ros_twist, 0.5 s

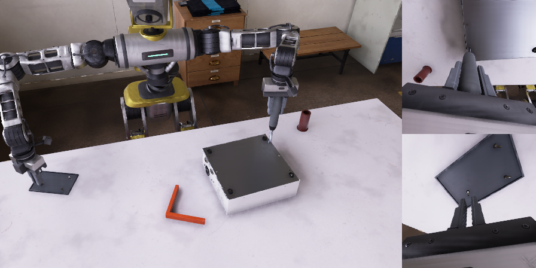R 336 -493 799, 0 1 -100, 67 74 1, 11. L 401 361 994, 0 0 -100, -24 -97 0, 30. Base. Camera 1271 -139 1710, -74 19 -65, 25 97 0

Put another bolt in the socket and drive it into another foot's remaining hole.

right_twist: {linear: {x: 0.000, y: 0.000, z: 0.000}, angular: {x: 0.00, y: 0.00, z: 0.00}}
right_gripper: {position: 0.011}
left_twist: {linear: {x: 0.000, y: 0.000, z: -0.001}, angular: {x: 0.00, y: 0.00, z: 0.00}}
left_gripper: {position: 0.000}
cmd_vel: {linear: {x: 0.000, y: 0.000}, angular: {z: 0.000}}
